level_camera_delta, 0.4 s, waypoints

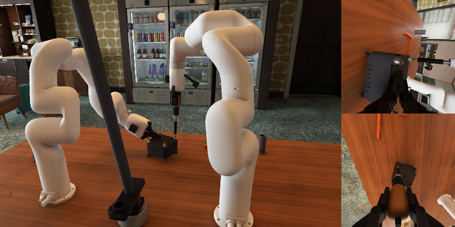R 21 301 1062, -5 100 -8, -30 -9 -95, 34. L -97 483 1062, 86 46 -22, 45 -89 -11, 4. Camera 582, -1 33 94, 100 2 0

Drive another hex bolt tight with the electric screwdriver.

R500503499500500500466 L500504499500500501502
